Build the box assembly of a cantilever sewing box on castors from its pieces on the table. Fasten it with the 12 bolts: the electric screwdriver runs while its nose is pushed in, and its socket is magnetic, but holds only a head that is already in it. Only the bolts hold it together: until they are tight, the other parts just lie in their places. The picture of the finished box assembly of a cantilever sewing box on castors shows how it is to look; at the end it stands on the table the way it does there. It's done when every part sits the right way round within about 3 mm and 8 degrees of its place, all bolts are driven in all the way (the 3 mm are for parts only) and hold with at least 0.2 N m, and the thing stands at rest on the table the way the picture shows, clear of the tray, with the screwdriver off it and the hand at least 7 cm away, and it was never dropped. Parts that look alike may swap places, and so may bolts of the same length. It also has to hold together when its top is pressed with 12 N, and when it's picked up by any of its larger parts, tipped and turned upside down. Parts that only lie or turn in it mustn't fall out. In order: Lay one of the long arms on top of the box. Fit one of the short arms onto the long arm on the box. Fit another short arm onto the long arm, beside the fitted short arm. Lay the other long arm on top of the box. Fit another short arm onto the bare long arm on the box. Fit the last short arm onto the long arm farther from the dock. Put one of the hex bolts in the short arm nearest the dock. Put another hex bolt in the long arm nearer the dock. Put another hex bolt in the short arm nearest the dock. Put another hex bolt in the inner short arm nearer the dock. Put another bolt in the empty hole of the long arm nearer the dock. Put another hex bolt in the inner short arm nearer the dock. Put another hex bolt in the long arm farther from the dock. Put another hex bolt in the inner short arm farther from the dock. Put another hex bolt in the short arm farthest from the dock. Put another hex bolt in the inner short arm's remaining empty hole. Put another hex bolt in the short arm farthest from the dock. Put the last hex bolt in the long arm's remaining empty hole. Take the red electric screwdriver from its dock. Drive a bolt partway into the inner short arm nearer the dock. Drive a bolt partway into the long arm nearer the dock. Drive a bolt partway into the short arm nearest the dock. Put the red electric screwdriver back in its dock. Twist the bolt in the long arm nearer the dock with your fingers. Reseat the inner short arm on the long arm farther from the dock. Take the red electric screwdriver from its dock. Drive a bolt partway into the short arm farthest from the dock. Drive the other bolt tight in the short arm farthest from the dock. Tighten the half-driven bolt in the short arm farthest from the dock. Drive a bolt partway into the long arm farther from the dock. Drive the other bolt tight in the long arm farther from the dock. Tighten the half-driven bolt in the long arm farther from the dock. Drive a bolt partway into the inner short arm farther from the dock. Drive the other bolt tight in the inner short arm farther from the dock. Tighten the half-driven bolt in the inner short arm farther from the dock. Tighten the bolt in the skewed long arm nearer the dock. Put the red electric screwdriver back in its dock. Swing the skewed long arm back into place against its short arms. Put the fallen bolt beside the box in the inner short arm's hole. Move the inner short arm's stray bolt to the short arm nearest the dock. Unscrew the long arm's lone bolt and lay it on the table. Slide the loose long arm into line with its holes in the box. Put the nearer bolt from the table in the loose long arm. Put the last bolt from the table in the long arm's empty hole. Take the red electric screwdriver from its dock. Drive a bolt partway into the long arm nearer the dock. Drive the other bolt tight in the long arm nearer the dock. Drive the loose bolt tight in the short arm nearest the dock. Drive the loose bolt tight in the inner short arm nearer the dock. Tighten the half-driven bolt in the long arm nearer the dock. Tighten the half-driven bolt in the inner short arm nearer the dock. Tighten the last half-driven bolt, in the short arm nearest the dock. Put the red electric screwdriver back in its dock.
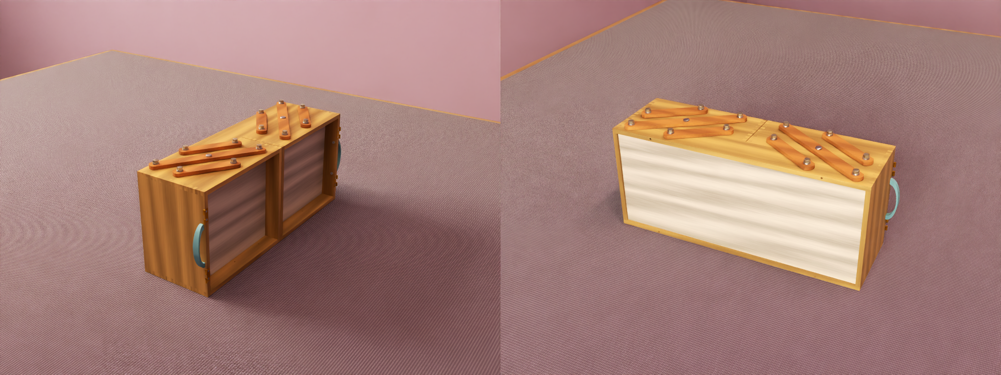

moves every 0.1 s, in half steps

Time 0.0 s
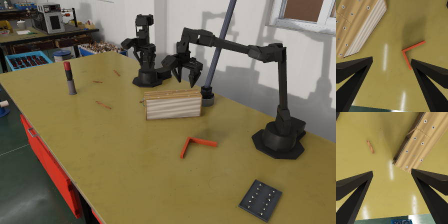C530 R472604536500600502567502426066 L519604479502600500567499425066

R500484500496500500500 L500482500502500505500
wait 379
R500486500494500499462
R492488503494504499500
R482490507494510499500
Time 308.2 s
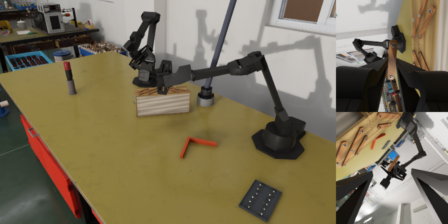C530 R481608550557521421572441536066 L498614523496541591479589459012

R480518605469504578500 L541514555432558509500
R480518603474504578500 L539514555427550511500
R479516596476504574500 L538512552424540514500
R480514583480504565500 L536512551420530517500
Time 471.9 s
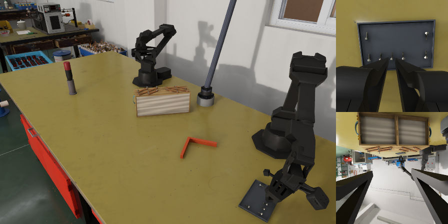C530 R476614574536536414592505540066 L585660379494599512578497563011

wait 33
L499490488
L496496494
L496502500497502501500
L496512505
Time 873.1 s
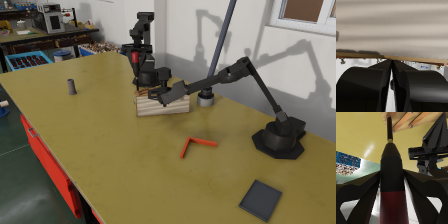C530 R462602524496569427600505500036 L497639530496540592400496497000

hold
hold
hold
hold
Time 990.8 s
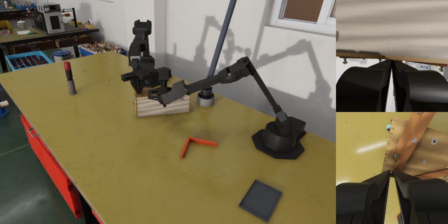C530 R464634518500600499585500553006 L497639530495540592400496497000

hold
hold
hold
hold
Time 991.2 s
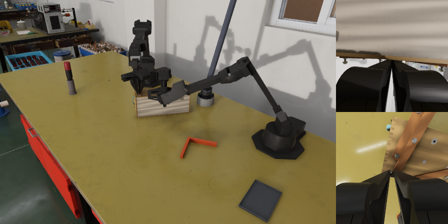C530 R464634518500600499585500553006 L497639530495540592400496497000

hold
hold
hold
hold
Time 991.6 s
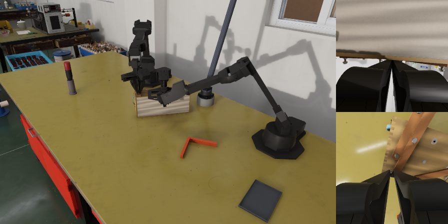C530 R464634518500600499585500553006 L497639530495540592400496497000

hold
hold
hold
hold
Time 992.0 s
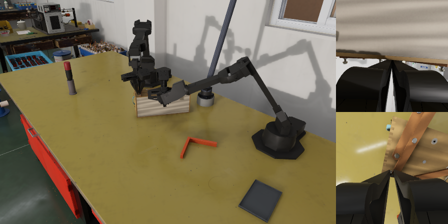C530 R464634518500600499585500553006 L497639530495540592400496497000

hold
hold
hold
hold
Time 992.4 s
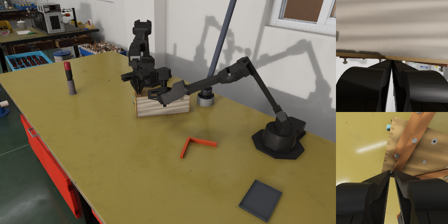C530 R464634518500600499585500553006 L497639530495540592400496497000

hold
hold
hold
hold
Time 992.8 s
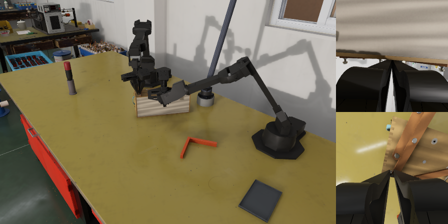C530 R464634518500600499585500553006 L497639530495540592400496497000

hold
hold
hold
hold
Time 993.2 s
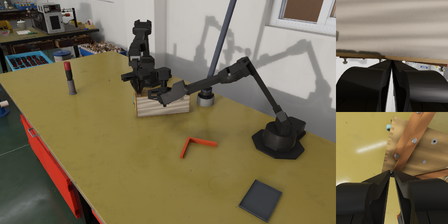C530 R464634518500600499585500553006 L497639530495540592400496497000

hold
hold
hold
hold
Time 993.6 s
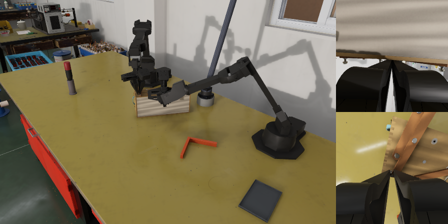C530 R464634518500600499585500553006 L497639530495540592400496497000

hold
hold
hold
hold
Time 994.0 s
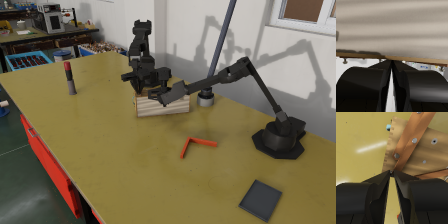C530 R464634518500600499585500553006 L497639530495540592400496497000

hold
hold
hold
hold
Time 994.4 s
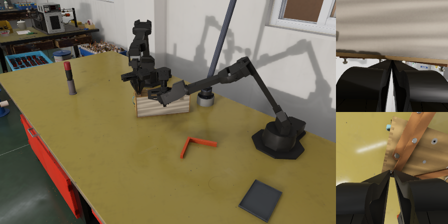C530 R464634518500600499585500553006 L497639530495540592400496497000

R499486497496500500514
R499486497496500500507
hold
hold
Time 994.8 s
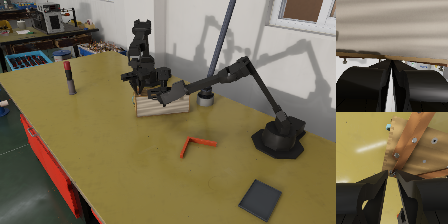C530 R464634518500600499585500553013 L497639530495540592400496497000

R501484498496502500500
R502476496493512501500
R501468494493526501500
R501464494492550503500
R501462494493570506500
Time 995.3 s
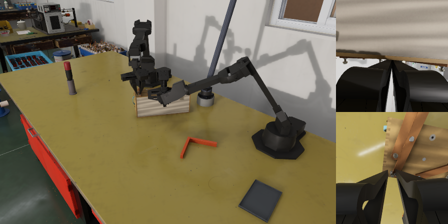C530 R464633518499600500591501541013 L497639530495540592400496497000

R503464493493592506500
R505468494491606505500
R505474494492614503500
R503476493491618500500
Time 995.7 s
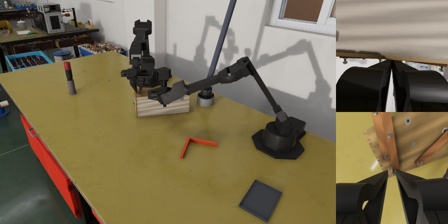C530 R463632518496600500599504483013 L497639530495540592400496497000

R501478492490620498500
R500480491490622498500
R498482490490622498500
R495482491492622499500
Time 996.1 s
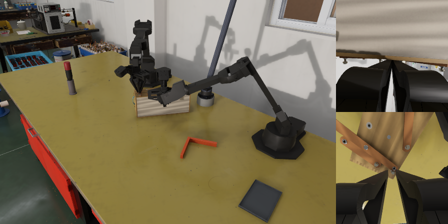C530 R464631518496600501571503429013 L497639530495540592400496497000

R494484493492622499500
R494486495492622499500
R495486496492622499500
R495484498492620499500
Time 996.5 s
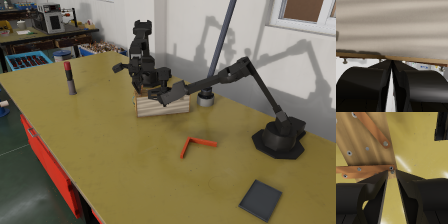C530 R464631518497600501499501400013 L497639530495540592400496497000

R496480498492620499500
R496476500489620500500
R494474499489618500500
R494472499489610500500
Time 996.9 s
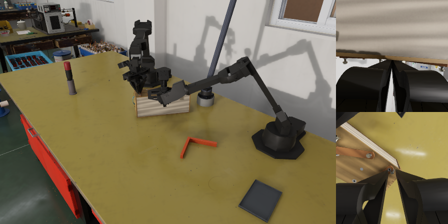C530 R464632518498600501435499424013 L497639530495540592400496497000

R495472498489592500500
R495478498491572500500
R495486498494546499500
R494492499496526500500
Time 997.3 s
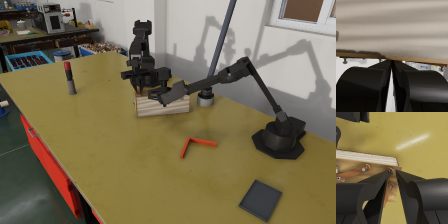C530 R464632518497600501408498460013 L497639530495540592400496497000

R496498500
R496500500498508499500
hold
hold
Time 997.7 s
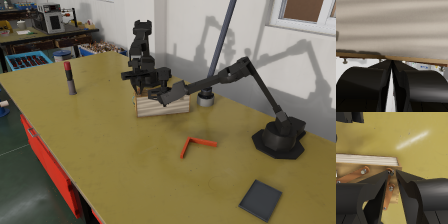C530 R464633518498600501407498464013 L497639530495540592400496497000

hold
R495492498
hold
hold
hold
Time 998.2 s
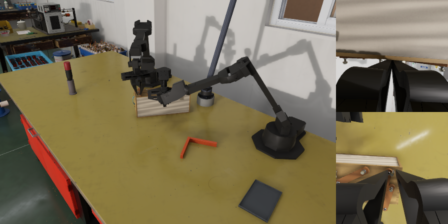C530 R464633518498600501407498464013 L497639530495540592400496497000

R495490498497502501487
hold
hold
hold
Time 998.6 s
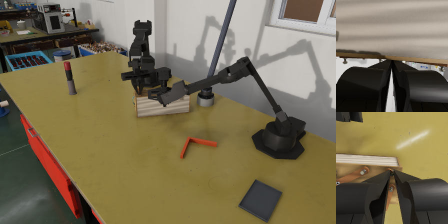C530 R464633518498600501407498464006 L497639530495540592400496497000

hold
hold
hold
hold
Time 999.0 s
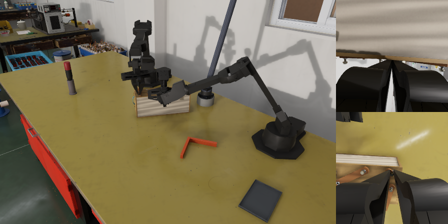C530 R464633518498600501407498464006 L497639530495540592400496497000

hold
hold
hold
hold
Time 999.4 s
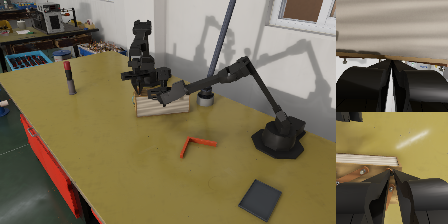C530 R464633518498600501407498464006 L497639530495540592400496497000

hold
R495488498496494500500
R495488498497460501500
R495488498497418501500
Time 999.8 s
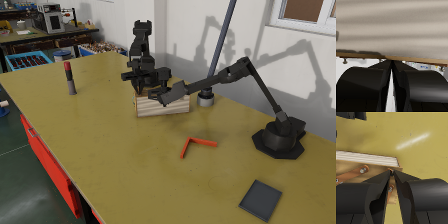C530 R464633518498600501412498453006 L497639530495540592400496497000

R495488498497388501500
R494486499497376501500
R494486499497372501500
R494486499499372502500
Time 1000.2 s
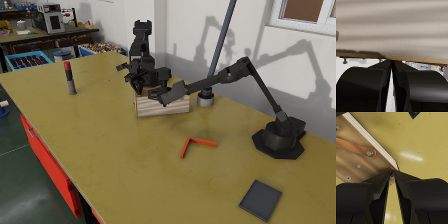C530 R464634518498600500465499406006 L497639530495540592400496497000

R494486499498372504500
R494486499497372503500
R494486499497372503500
R494486499497372501500
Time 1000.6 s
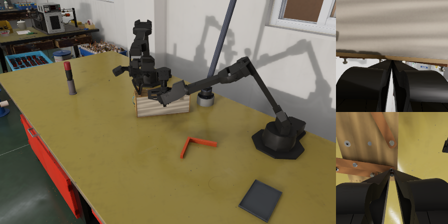C530 R464634518497600499538500408006 L497639530495540592400496497000

R494486499497372501500
R493484501497374501500
R493484501497374501500
R493484501497374501500
